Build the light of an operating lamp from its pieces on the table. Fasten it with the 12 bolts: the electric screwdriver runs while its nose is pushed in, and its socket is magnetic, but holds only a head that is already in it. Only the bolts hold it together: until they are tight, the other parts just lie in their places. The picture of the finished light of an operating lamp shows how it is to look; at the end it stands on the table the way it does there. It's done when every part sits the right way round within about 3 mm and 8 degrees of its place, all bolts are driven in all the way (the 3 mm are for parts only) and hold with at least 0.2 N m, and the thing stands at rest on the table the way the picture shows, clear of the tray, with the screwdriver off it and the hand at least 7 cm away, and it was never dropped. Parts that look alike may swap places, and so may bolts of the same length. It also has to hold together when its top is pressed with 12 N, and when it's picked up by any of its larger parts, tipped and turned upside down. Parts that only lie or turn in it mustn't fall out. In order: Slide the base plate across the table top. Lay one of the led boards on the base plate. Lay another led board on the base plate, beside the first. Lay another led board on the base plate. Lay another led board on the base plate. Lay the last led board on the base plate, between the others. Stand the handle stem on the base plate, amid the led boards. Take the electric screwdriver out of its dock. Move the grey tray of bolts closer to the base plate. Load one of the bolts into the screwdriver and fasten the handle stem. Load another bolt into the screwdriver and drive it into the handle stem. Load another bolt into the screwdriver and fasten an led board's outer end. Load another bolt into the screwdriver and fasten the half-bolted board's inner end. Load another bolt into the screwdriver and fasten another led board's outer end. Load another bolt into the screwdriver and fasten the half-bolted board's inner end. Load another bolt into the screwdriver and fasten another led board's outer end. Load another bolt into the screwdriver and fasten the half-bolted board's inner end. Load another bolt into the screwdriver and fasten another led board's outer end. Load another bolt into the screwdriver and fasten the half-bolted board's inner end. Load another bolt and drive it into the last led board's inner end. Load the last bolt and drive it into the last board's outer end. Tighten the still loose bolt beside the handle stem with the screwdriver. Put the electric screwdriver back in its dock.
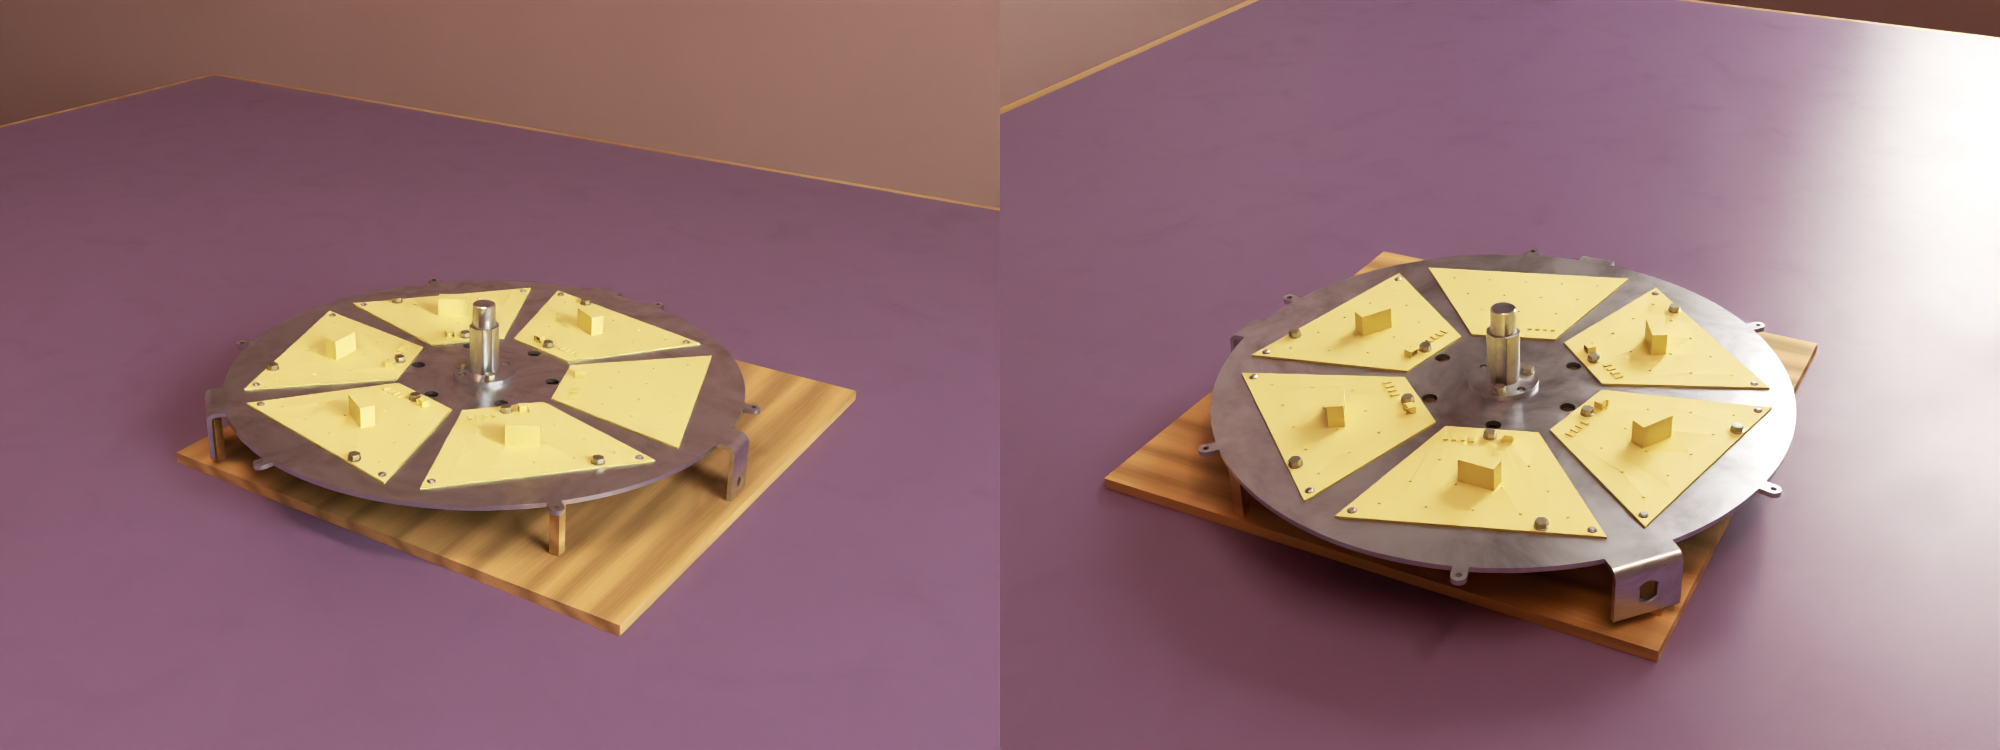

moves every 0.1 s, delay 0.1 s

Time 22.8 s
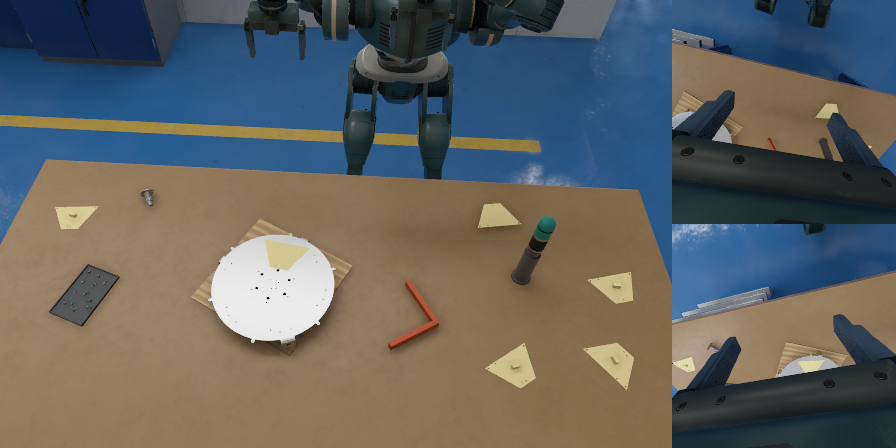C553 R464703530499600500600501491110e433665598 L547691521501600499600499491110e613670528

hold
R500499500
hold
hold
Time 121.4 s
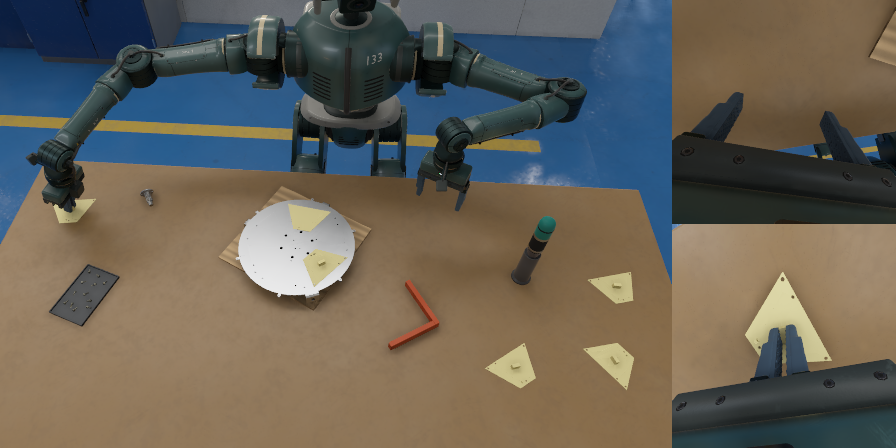C553 R325780475476597506519498598007e373713536 L562761464500600501414500551091e630709494

R539480487504474494500
R545490485504473494500
R550496484503473494500
R552499483502473494500
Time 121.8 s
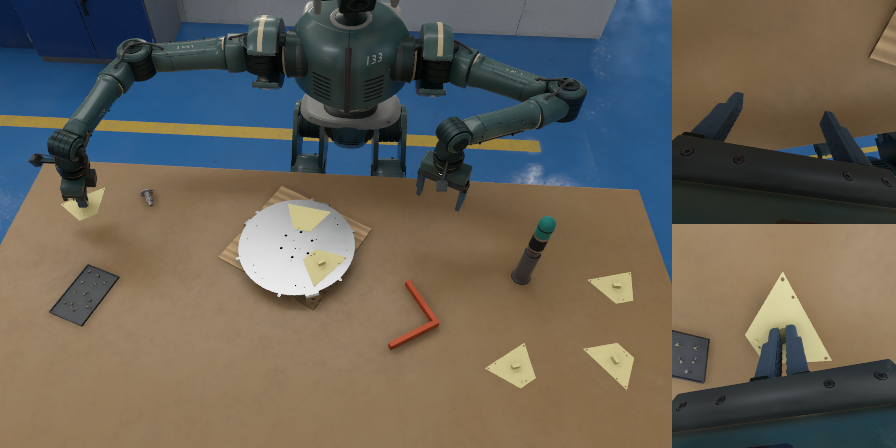C553 R342773470482598503481493598007e373712538 L562761464500600501414500551091e630709494

R552500482502473494500e501496494
R552501482502473494500
R552501482501473494500
R552501483500473495500
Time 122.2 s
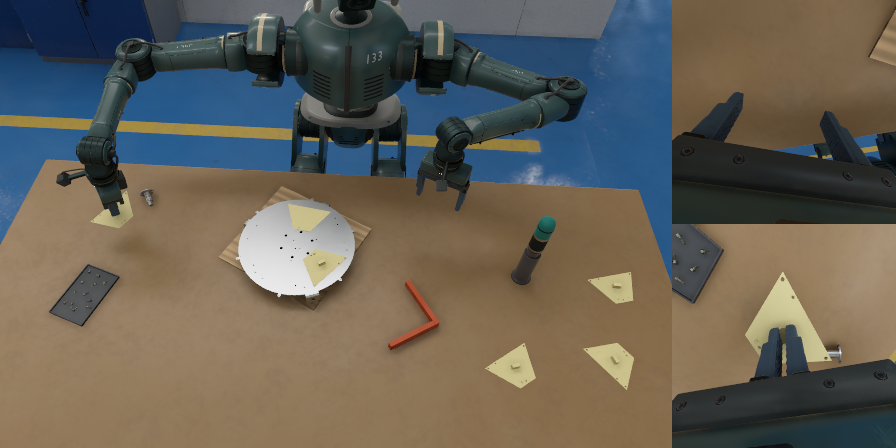C553 R364773462489599500444493582007e374711535 L562761464500600501414500551091e630708494

R552500483500473495500e502497485
R552499483499472495500 Le500503500
R552499482499473496500e504497480
R552499482499473496500 Le500503500
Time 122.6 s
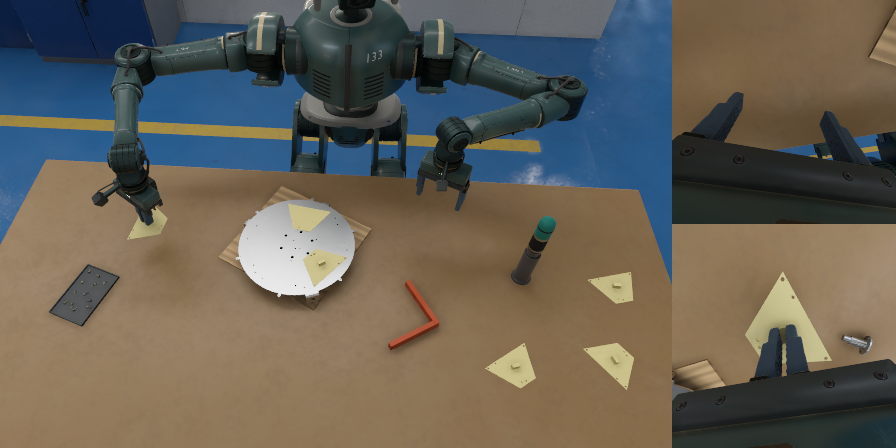C553 R386773455496600497415498553007e375711527 L562761464500600500414499551091e630708494

R551499482498473496500e507494476
R551501483497473496500 Le500503500
R551499482497473496500e510496474
R551501482497473497500 Le500503500
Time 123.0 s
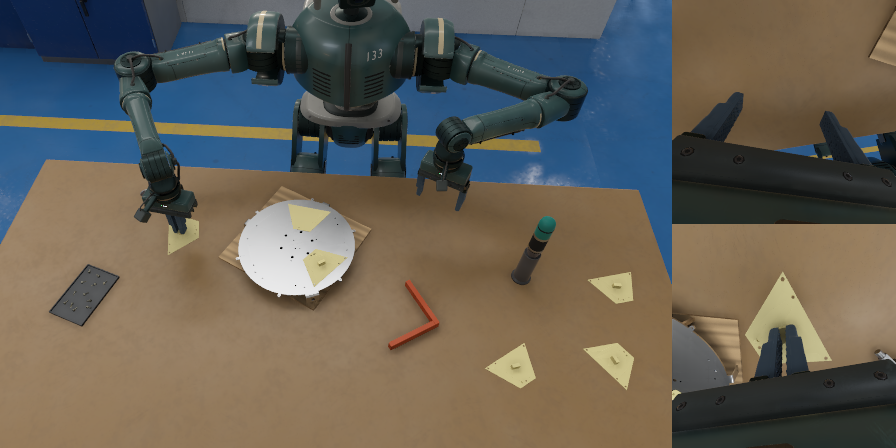C553 R407773447503600494401504515007e378710516 L562762464500600500414500551091e630708494

R552500481496473497500e514496470
R552502482496473497500 Le500504500
R553499481495473497500e518496470
R553502483495473498500 Le500504500
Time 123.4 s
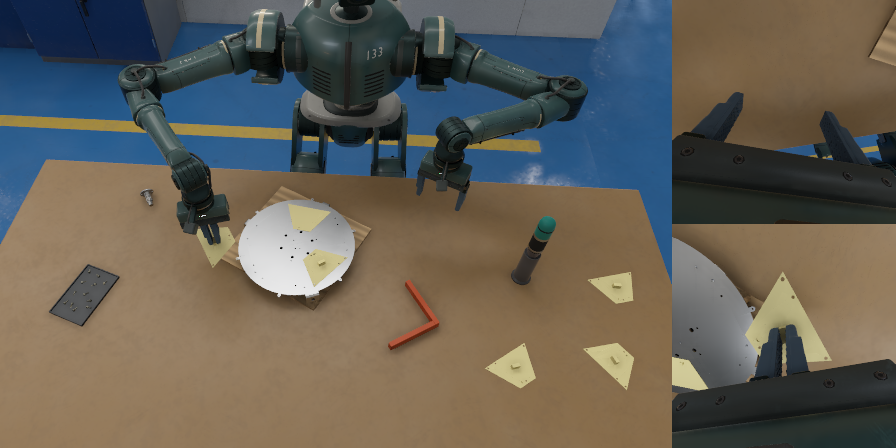C553 R429773438510599491404508474007e385710503 L562761464500600500414500551091e630708494

R553499482494473498500e522498470
R551500483494473498500 Le500504500
R550496483493473498500e524498473
R546502485493476498500
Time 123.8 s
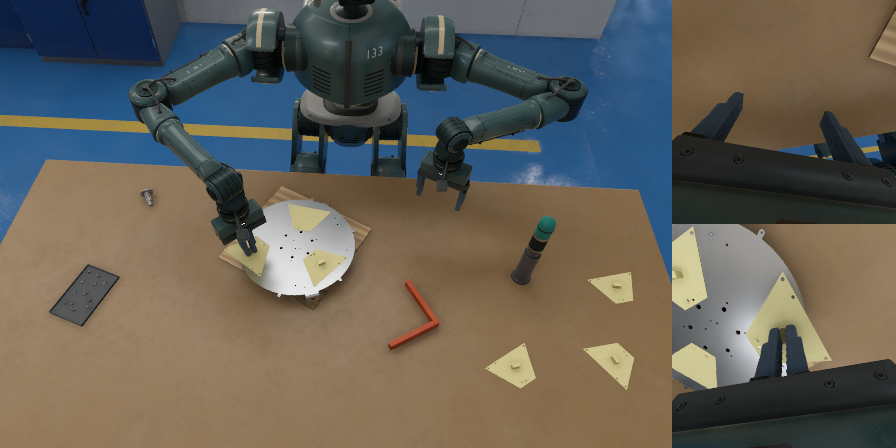C553 R452773430517598488422506438007e395710490 L562761464500600500414500551091e630709494

R540504485493479498500
R528511489495484499500
R517516493497490500500
R507515497499495500500
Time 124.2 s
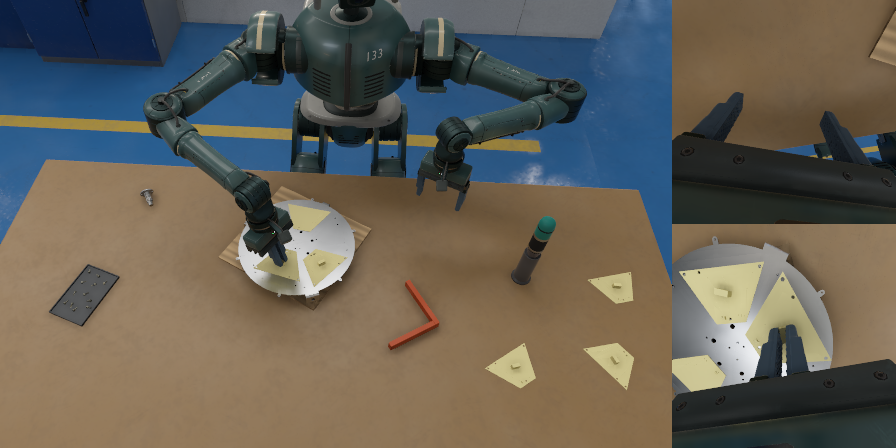C553 R467776424522597486443501418007e403713484 L562761464500600500414500551091e630709494

R502511499
R499506499
hold
hold
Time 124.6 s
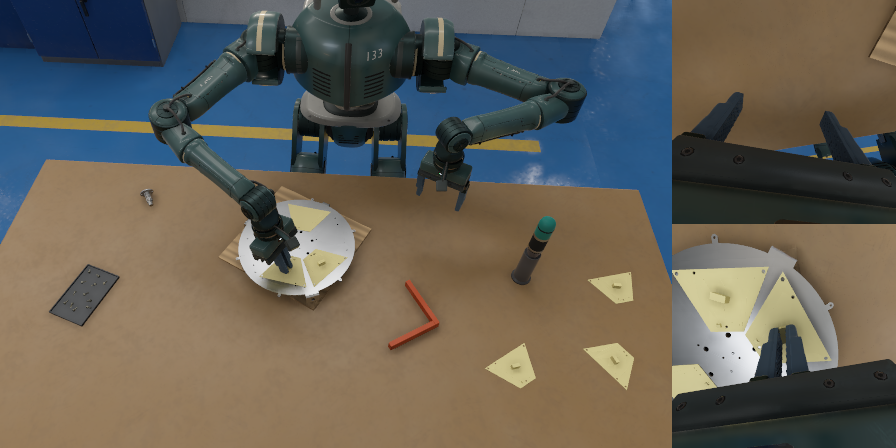C553 R468780423522596486445501416007e403715483 L562761464500600501414500551091e630709494

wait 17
R500503501499500500500
R500506502499499500500
R500507502
R500505500
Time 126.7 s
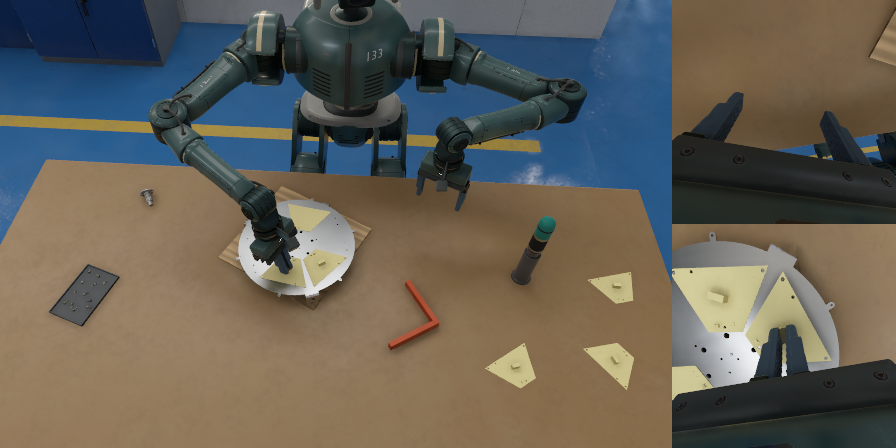C553 R468781424522596485446500416007e403716484 L562761464500600501414500551091e630709494

R500503499
R500501498
R500501500
R501501501
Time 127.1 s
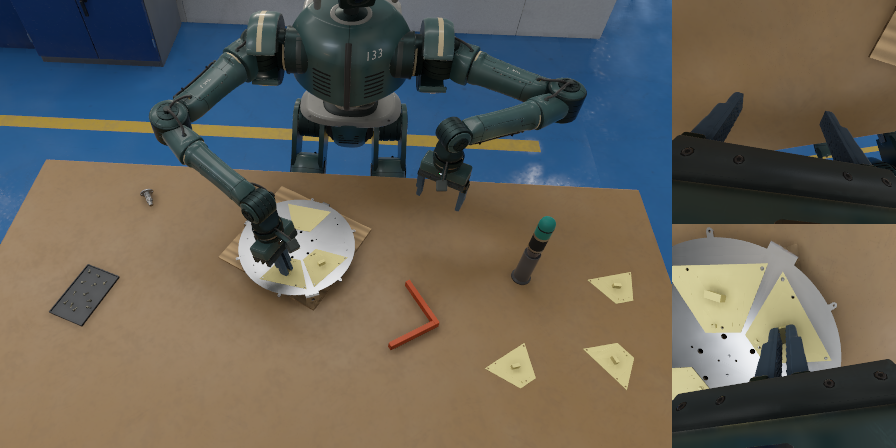C553 R468782424523596486446500416007e403716484 L562761464500600500414500551091e630709494

R500501501
R499501500
hold
R501500500
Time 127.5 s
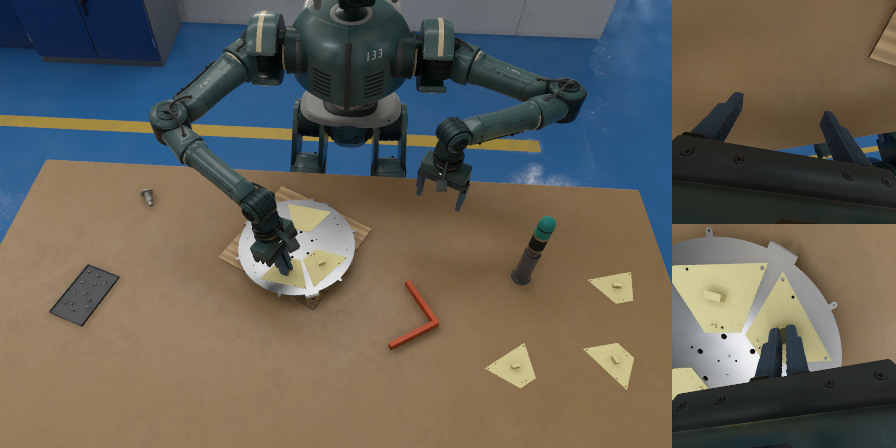C553 R468783424523596486446500416007e403716484 L562761464500600501414500551091e630709494

hold
R499501501
hold
R499502500
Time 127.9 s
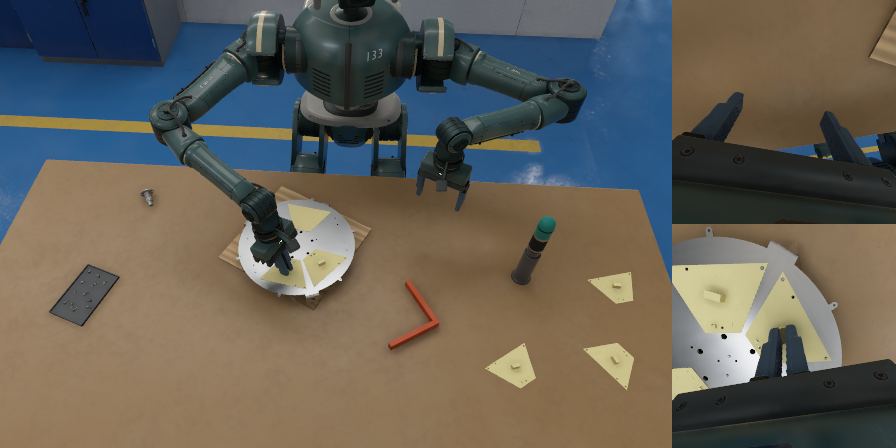C553 R468783424523596485446500416007e403716484 L562761464500600501414499551091e630709494

hold
R500503500
hold
R500503500
R500503500500500500500
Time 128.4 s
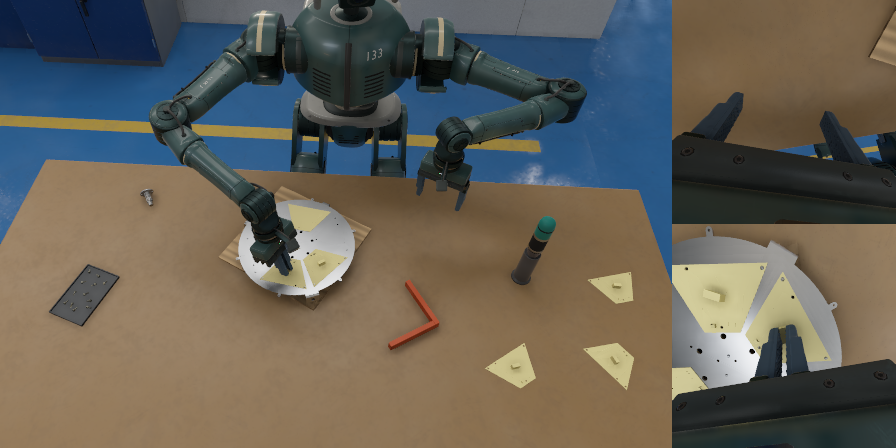C553 R468783424523596485446500416007e403716484 L562761464500600500414500551091e630709494

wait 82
L498500499500500500460
L493499498499500501460
R500502500 L485498495499501501460
L474495490498502502460
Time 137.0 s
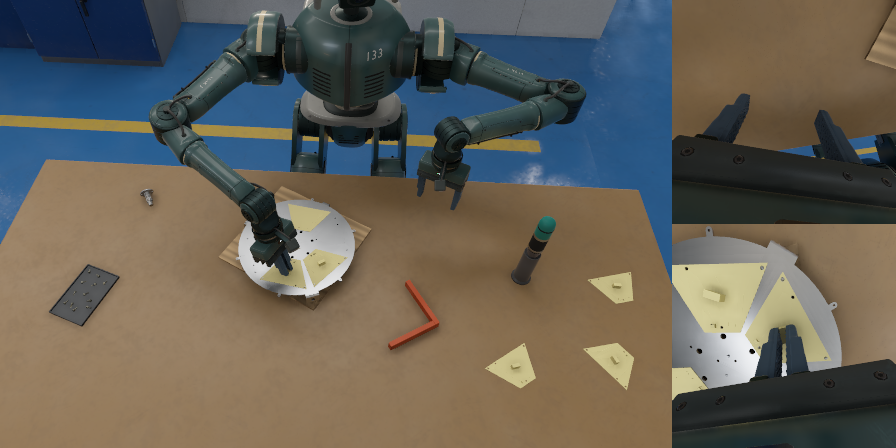C553 R468783424523596485446500416007e403716484 L559761463499600500414499552069e628709492

R500501500 L464493485497502502460
L457492483496502503500
R500501501500500500515 L453492483495503504500
R500501501500500500514 L451493483495503504500
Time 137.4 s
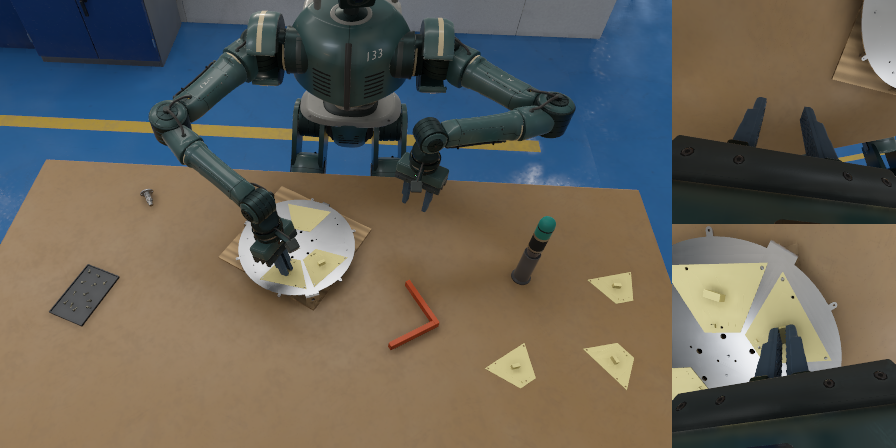C553 R468783424523596485446500416012e403716484 L542758456495600494416499555033e617709478

L451493483495503503500e463494471
L451492482494504503500
R500499499 L452492482494504504500
L452493483495503504500
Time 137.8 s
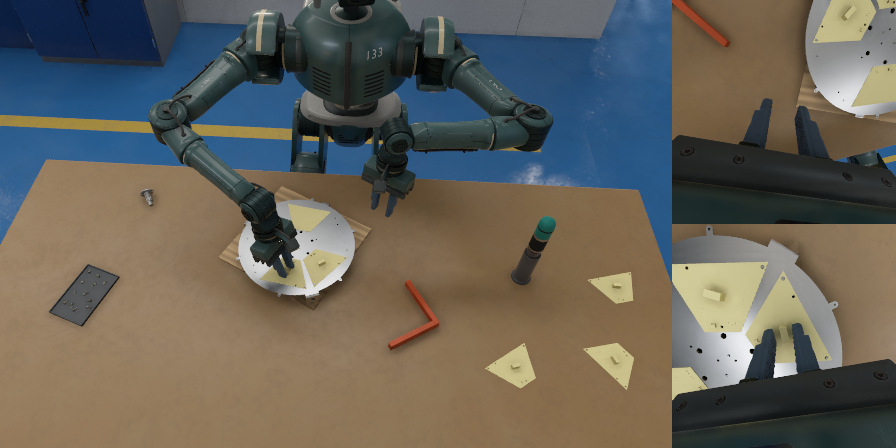C553 R468783424523596485446500416021e403716484 L521755449490599487419499559029e600707467

R500496500 L454493483495503503500
R500491501 L458494485495503503500
R498486499500501500500 L466495488496502503500
R494482496501504500500 L478496492497501502500
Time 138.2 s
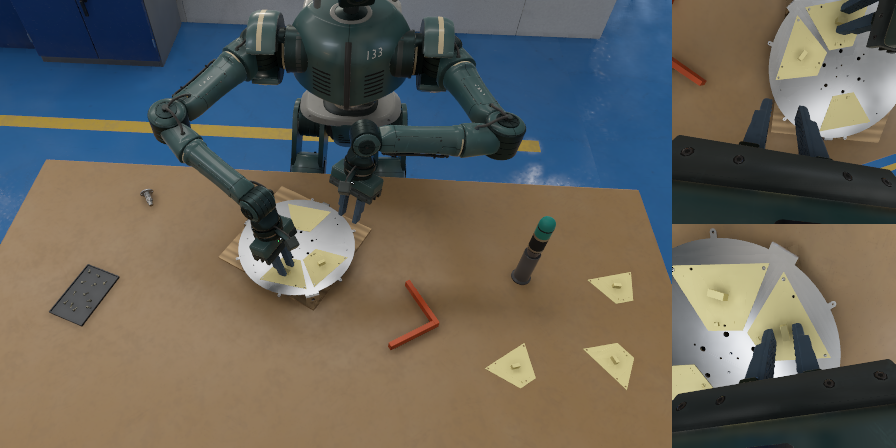C553 R468779424523596485446500416021e403714484 L503752443485597482422500562029e585706461

R485481494501508501507 L488497495498501501500
R474484491502513501500 L495499498
R464490487502518501500
R456497483502522502500
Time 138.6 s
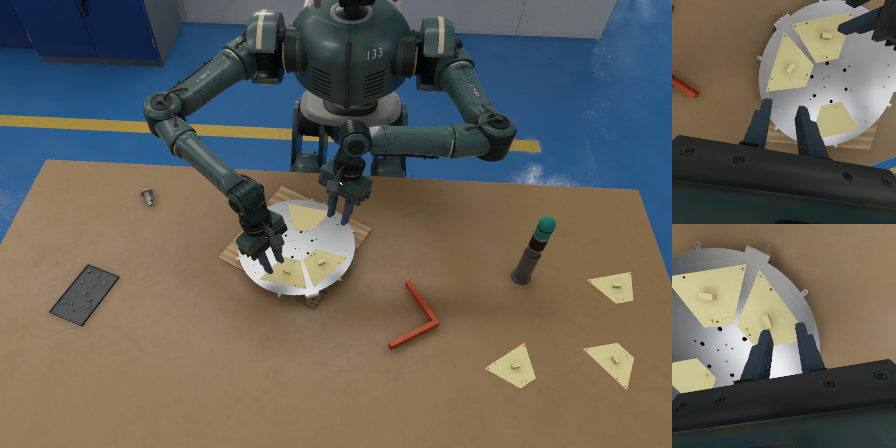C553 R457773420519597484431501428028e399711486 L500751441484597480422500563029e582705460

R452500481502524502500
R451501482501525502500 L500500500
R451501483500526502500
R451501483500526501500
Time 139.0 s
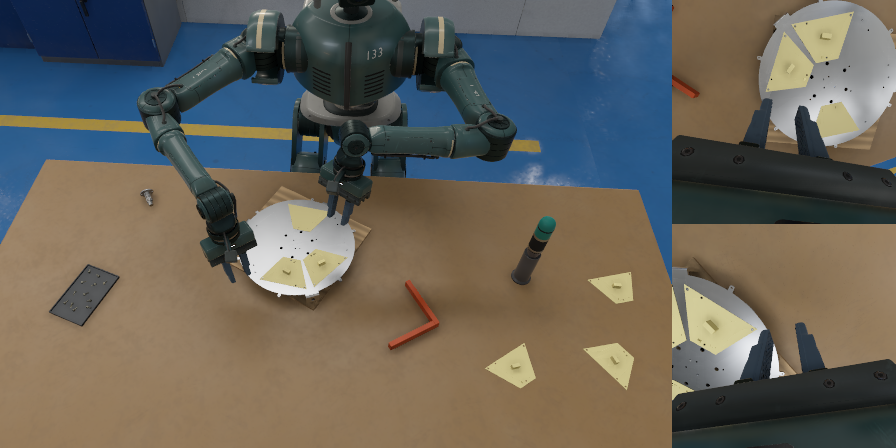C553 R436773413510598480409500458028e396711489 L500751441484597480422500563029e582705460

R452500484500525501500
R452499484499525501500
R451498483498526501500
R450498482498526501500
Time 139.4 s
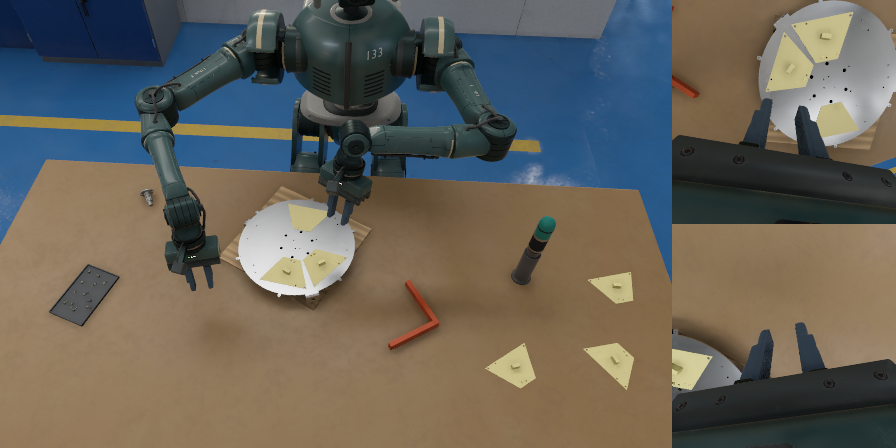C553 R415773406501597477400500494028e395711490 L500751441484597480422500563029e582705460

R453498483497524500500
R458498486497521500500
R465499489497518500500
R477500491498512500500
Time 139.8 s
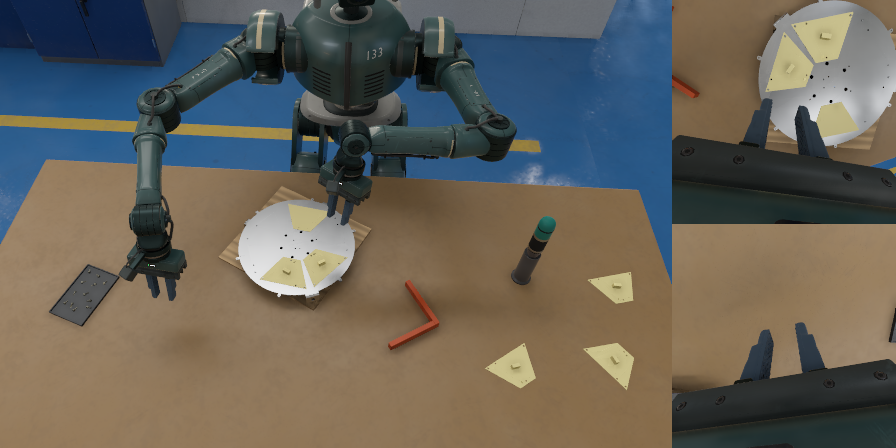C553 R397772401494596475404501526028e397711488 L499751441484597480422500563029e582705460

R487500494499507501500
R494499498
hold
R500500500
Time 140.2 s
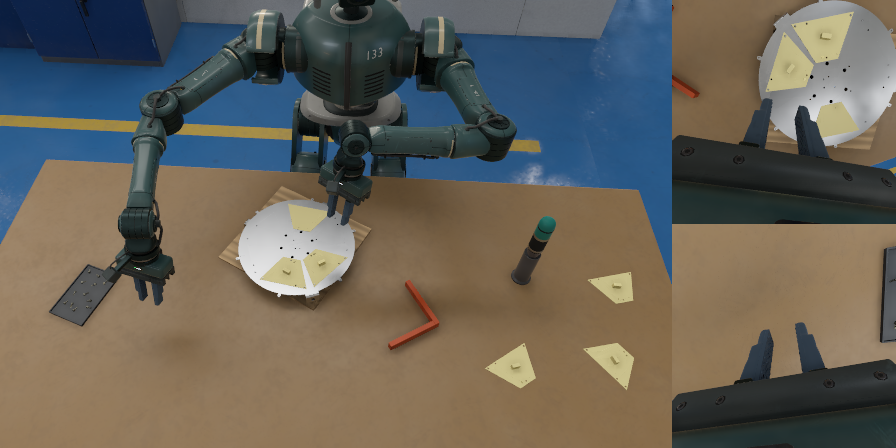C553 R394772399491596474405500532028e398711487 L500751441484597480422500563029e582705460

hold
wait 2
B497504503
B490512508
B483520513
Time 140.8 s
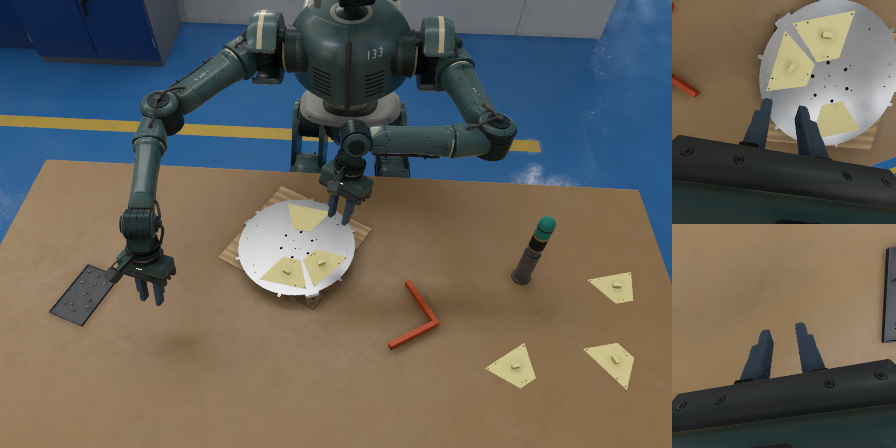C553 R397773399492596474405500531028e401712488 L502752443485597480422500562029e585705463

B478526517
B477528519
B478527518
B483521514
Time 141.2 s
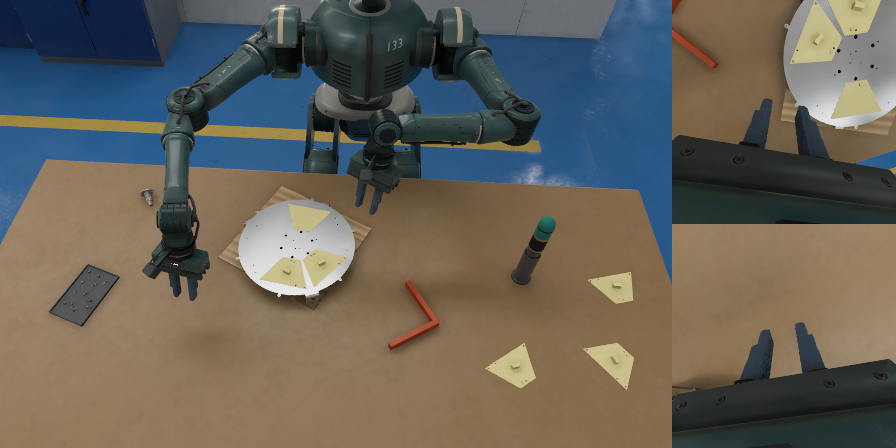C553 R418772403493596474403500526028e417712491 L521751451485597479418500558029e602705476

B489513509
B496505504
B501502502
B503505503
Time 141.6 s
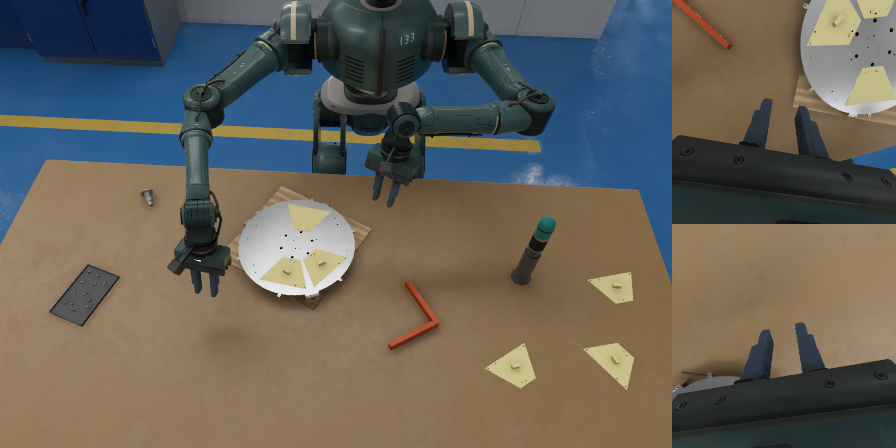C553 R424772404493596473403500525028e422711492 L526751454486597479417500556029e607705480

B503509506
B504514509
B505517512
B506521514
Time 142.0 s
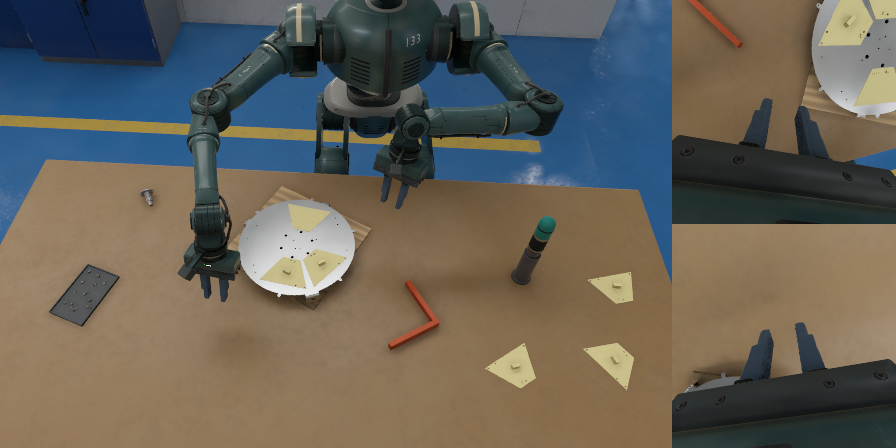C553 R433772399494596473402500522028e429712487 L534751452486597479416500554029e615705480

B507524516
B507526518
B508529520
B509532522
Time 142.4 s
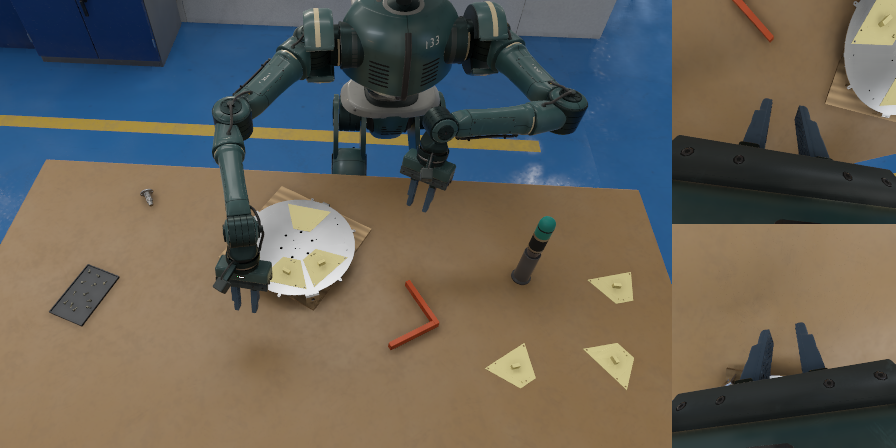C553 R453772392495596473401500517028e444712479 L551751450487597478413500550029e630705482

B510534524
B510535525
B510537526
B511538526
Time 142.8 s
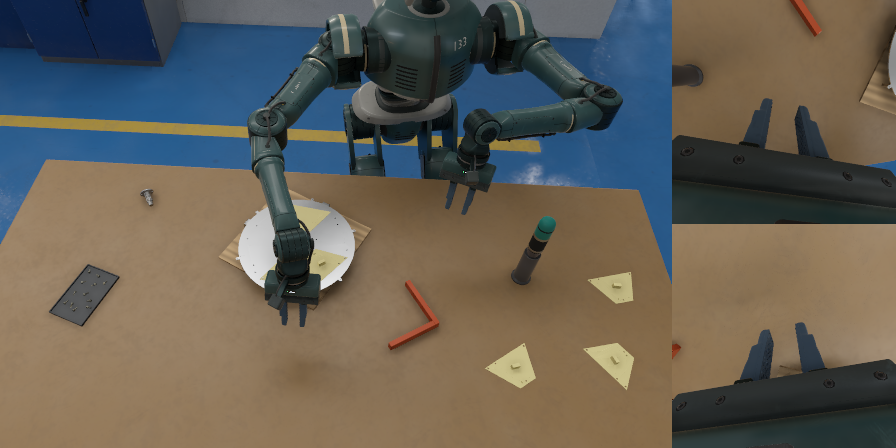C553 R482772383497596473400500510028e466712469 L575751448489597477410500543029e651705486

B511539527
B512540527
B511540527
B511539527
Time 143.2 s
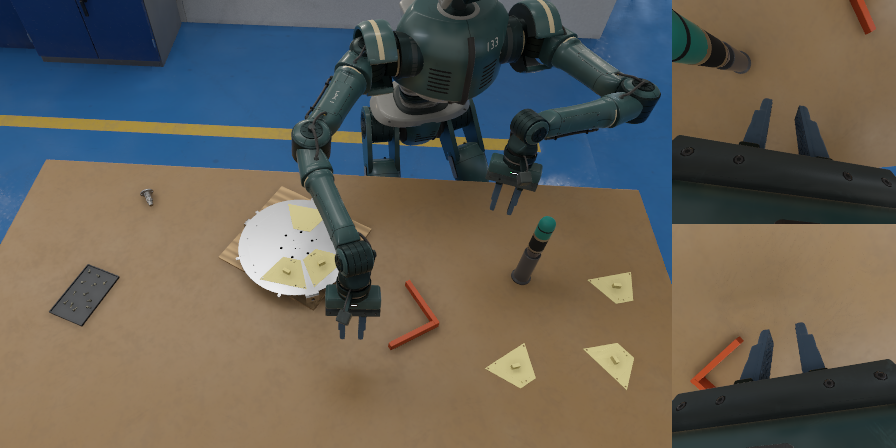C553 R514772375499596473400500502028e491712460 L602751448491597476407500536029e674705491

B511539527
B511538527
B511537526
B510535525
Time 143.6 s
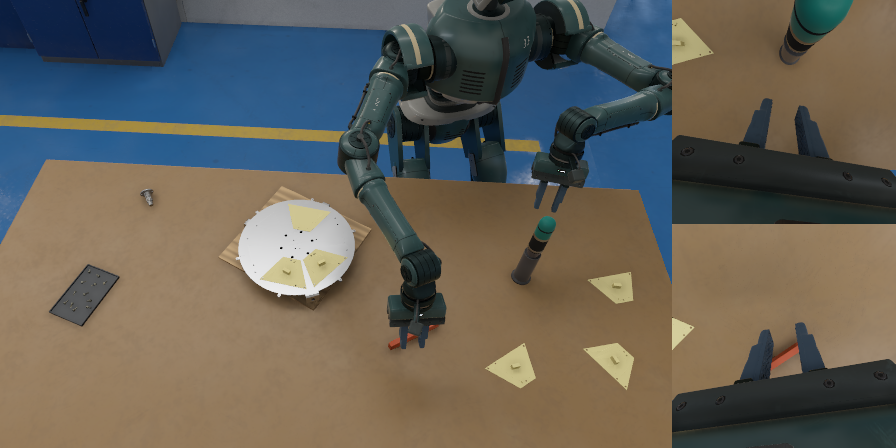C553 R546772370502596473400500493028e516712453 L627751450493597476404500528029e696705499

B509533523
B509531521
B509529519
L500500500 B508526518
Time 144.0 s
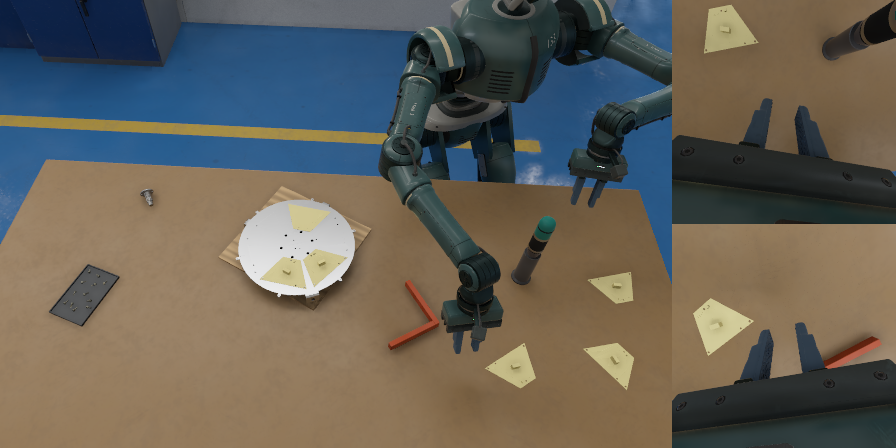C553 R572772368503596473401500487028e537712449 L648751453494597475402500522029e714705507

B506523516
B505519514
B505516511
B504513509
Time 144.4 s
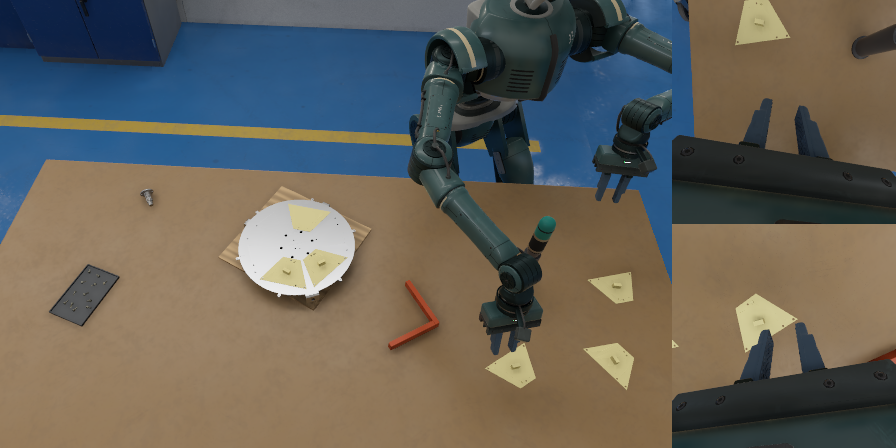C553 R589772368504596473401500483028e551711448 L661751456495597475402500518029e725705512

B503509506
B502505504
hold
hold
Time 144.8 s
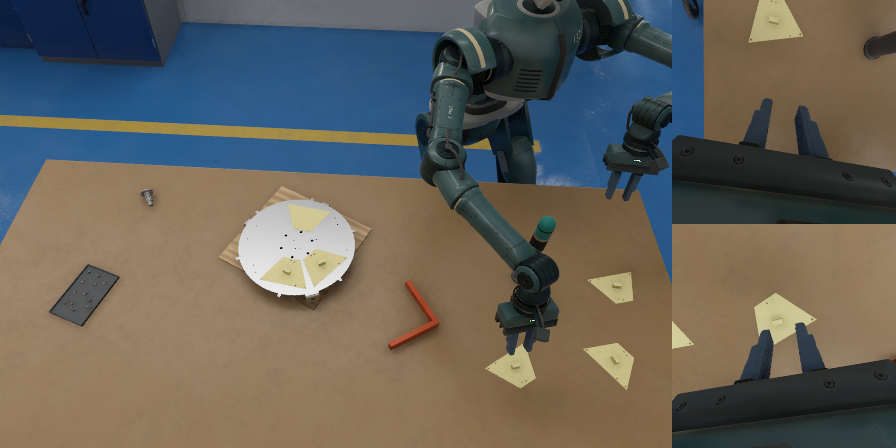C553 R594772368505596473402500482028e555712447 L666751457496597475401500517029e728705514

hold
hold
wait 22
R501500500 L500501498
R503500500 L501504494
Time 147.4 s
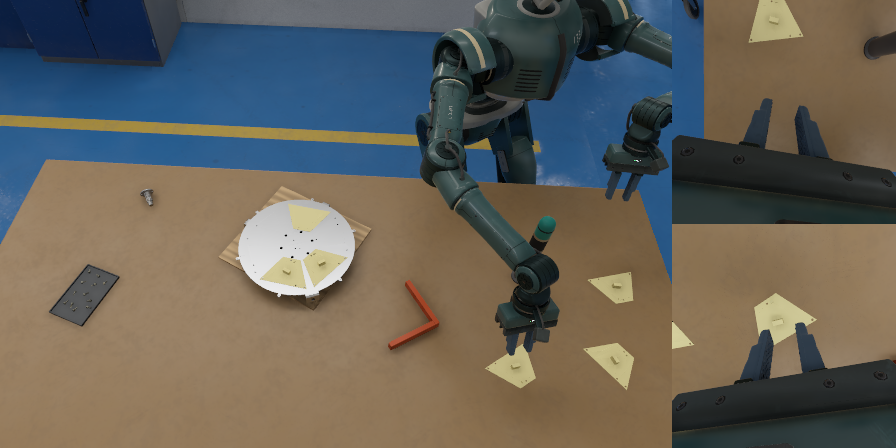C553 R594772368505596473402500482028e555712447 L665751457496597475401500517029e728705514

R505500500500499500500 L502509486
R506500501 L503514477
R505501501 L504518468
R505501500500499499500 L505520462500499500500
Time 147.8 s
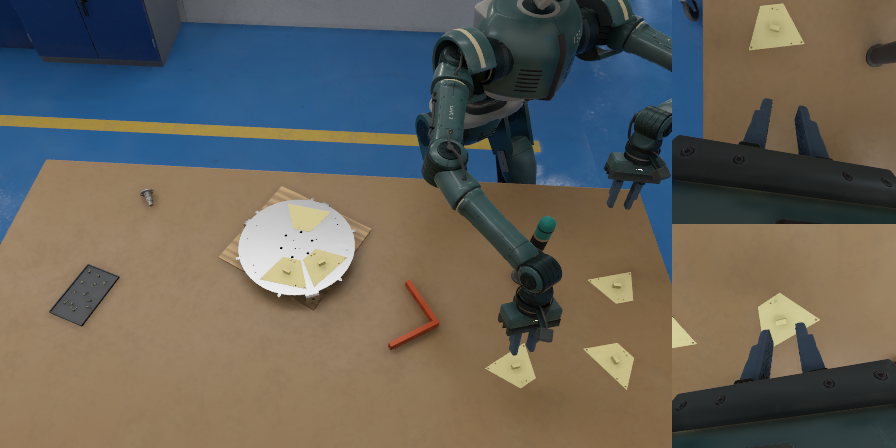C553 R596772368505596473402500481028e556712447 L666756449496597475401500517029e724708511

L506522459
R502500500 L507524459
L507523461
R500500500 L506520465
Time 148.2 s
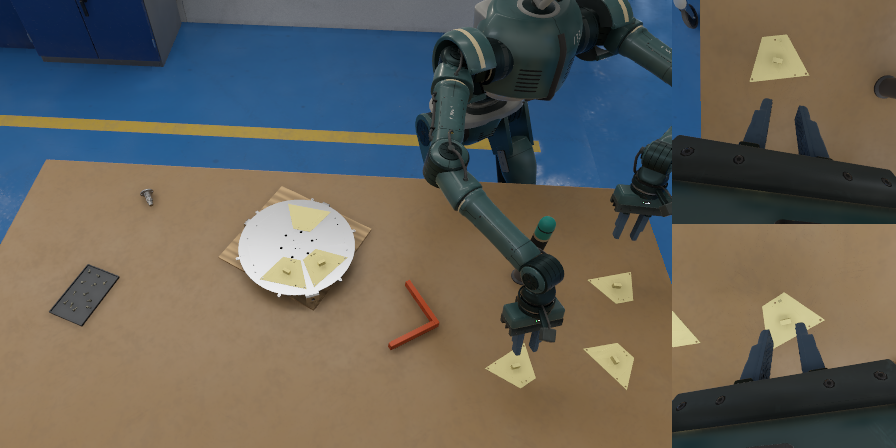C553 R597772368506596473402501480028e557712447 L669765432496597476401500516029e715713504

L504516472499499500500
L503511481
L501506490
hold
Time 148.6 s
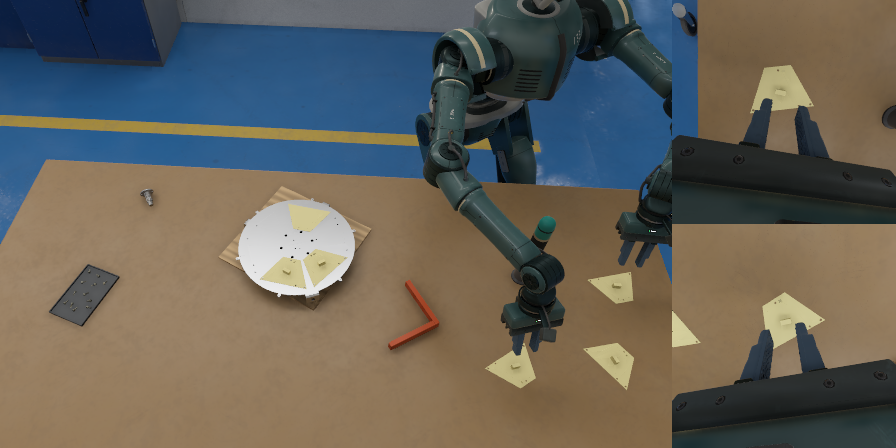C553 R597772368506596473402501480028e556712447 L671772422496597476401500515029e708716501

L500500499
hold
hold
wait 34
R500504500 L500503499
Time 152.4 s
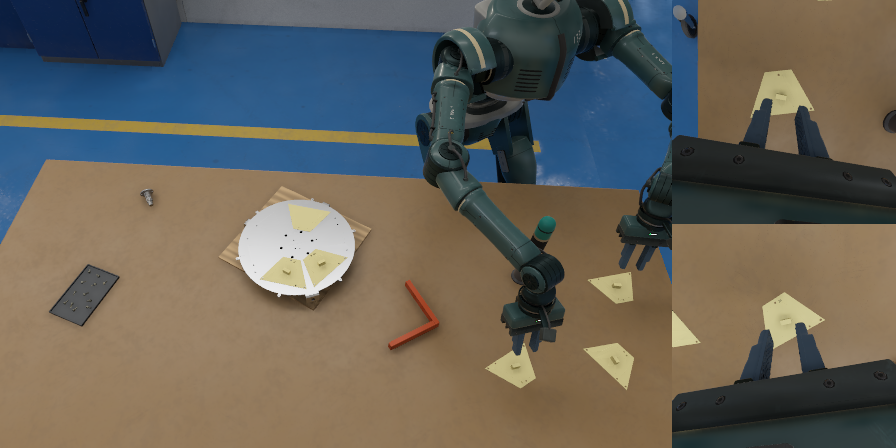C553 R597772368506596473402501480028e556712447 L671772421496597475401500515029e708716501

R501510500 L500509499
R501519499 L500518499
R501526498501500501500 L501526498
R501529497 L501529498
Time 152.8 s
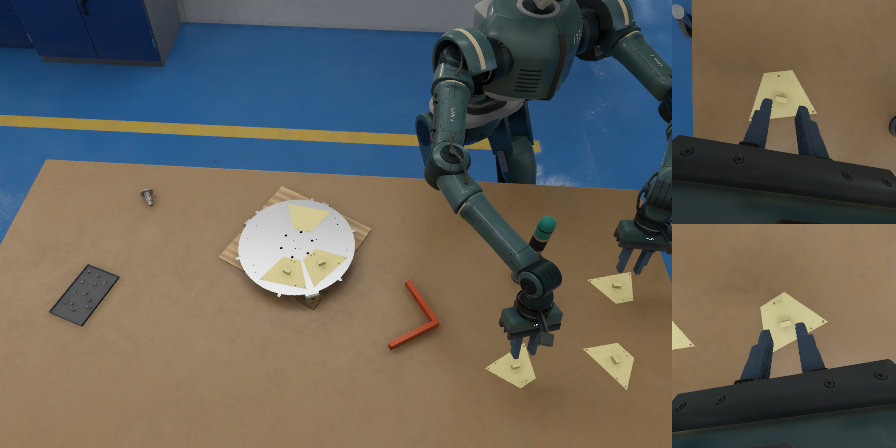C553 R597779368506596474402500480028e559715446 L671779421496597475401500515029e706719501

R501528498 L500528498
R501523499 L499524499
R501518500 L500520499
R501513500 L501514499
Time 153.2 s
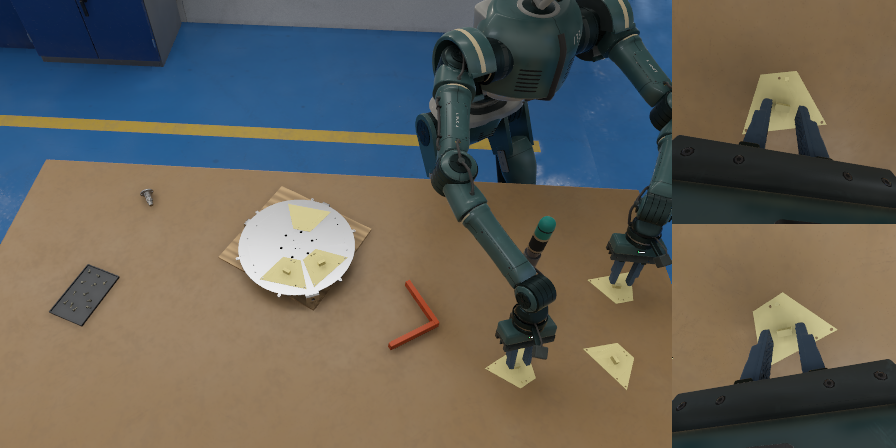C553 R598790367506596474402500480028e563720446 L671789420496597475401500515029e704724501

R499510500 L500510500
R499506500 L499505500
L500502500
hold
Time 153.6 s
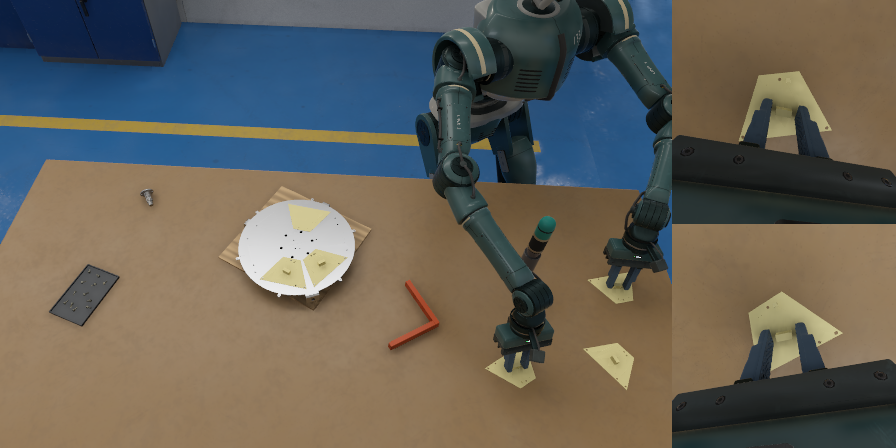C553 R598792367506596474402500480028e564722447 L671792420496597475401500515029e703726501

R500500500500500500483 L500500500500500500482
hold
hold
hold
hold
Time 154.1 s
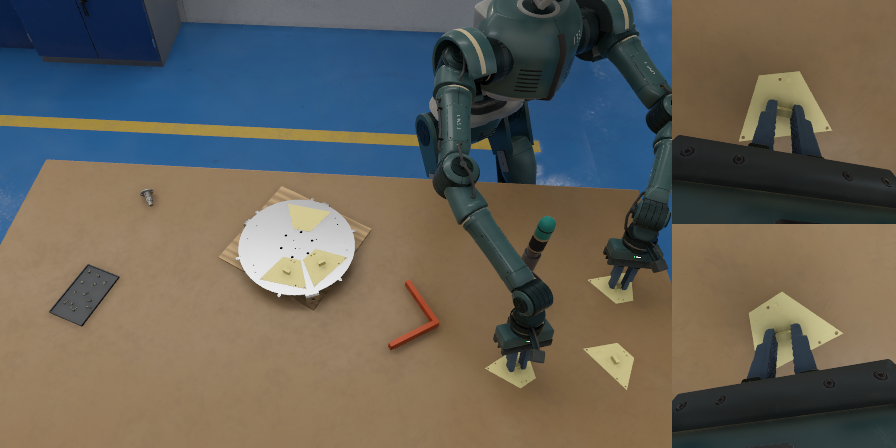C553 R598792367506596474402500480017e564722447 L671792420496597475401500515017e703726501

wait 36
R500498500 L500498500
R500494500 L500495500
R499488502 L500490503500501500500
R499482506500499501500 L499486508501504500500
R498476514501497501500 L496483515501507500500
